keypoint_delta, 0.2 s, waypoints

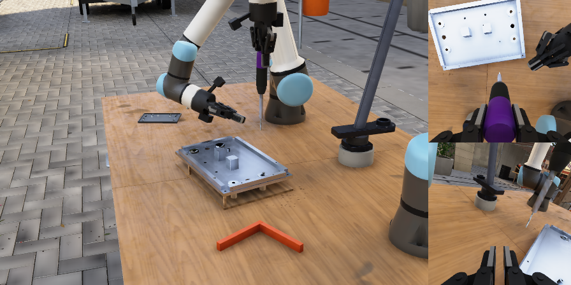R 52 528 1493, 82 26 -51, -43 -29 -85, 10. L 124 318 1394, 0 100 0, -30 0 95, 31. Camera 1393, -1 38 93, 100 4 0

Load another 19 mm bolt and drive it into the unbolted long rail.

R479489530488539510494527503 L465498474505501468493500531
